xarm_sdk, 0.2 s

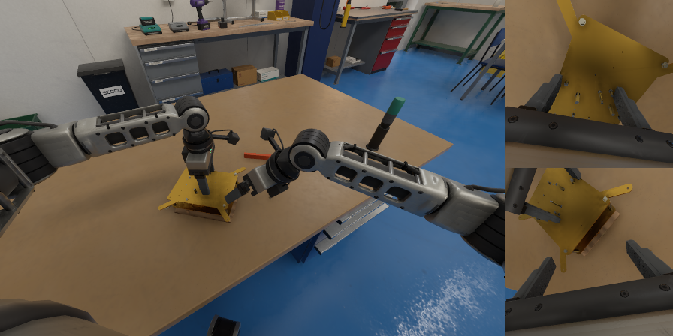R 411 104 111, 8 58 -81, 81 -51 -29, 108. L 445 232 83, 0 0 -100, -97 -24 0, 79. Base. Head 14 45. Camera 119 19 496, 69 17 -71, 24 -97 0
right.set_servo_cartesian([411.0, 103.7, 111.3, -160.2, -30.5, 47.0])
right.set_gripper_position(835)
left.set_servo_cartesian([444.9, 231.6, 83.2, -179.9, -0.1, -76.3])
left.set_gripper_position(608)
base.move(0.0, 0.0, 0.0)
head.move(13.7, 45.0)

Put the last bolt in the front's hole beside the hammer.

left.set_servo_cartesian([445.2, 231.5, 83.2, -179.8, -0.1, -76.3])
base.move(-0.1, 0.0, 0.0)
